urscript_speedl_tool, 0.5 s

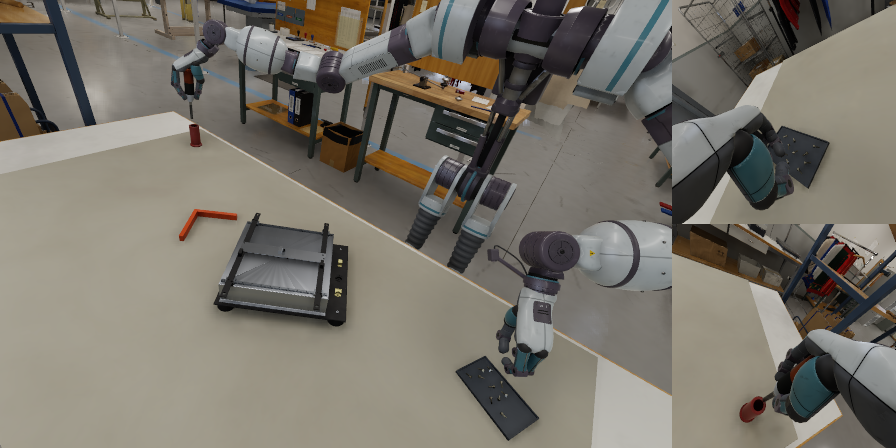R -514 440 1297, 0 100 0, -98 0 -21, 21, tips 22 34 153, 34 76 155, 9 76 154. L 461 593 370, 0 100 -2, 14 2 99, 2, tips 24 -42 133, 27 -74 135, 8 -55 93. Base. Camera 652, 9 60 79, 99 -15 0

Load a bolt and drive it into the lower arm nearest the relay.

speedl(in_tool([0.000, 0.000, 0.000, 0.00, 0.00, 0.00]), a=5) # right
rq_move(242) # right
set_thumb([0.000, 0.000, 0.000]) # right
set_index([0.000, 0.000, 0.000]) # right
set_middle([0.000, 0.000, 0.000]) # right
speedl(in_tool([0.001, -0.013, 0.003, 0.00, 0.00, 0.32]), a=5) # left
rq_move(251) # left
set_thumb([0.000, 0.000, 0.000]) # left
set_index([0.000, 0.000, 0.000]) # left
set_middle([0.000, 0.000, 0.000]) # left
set_base([0.000, 0.000, 0.000])
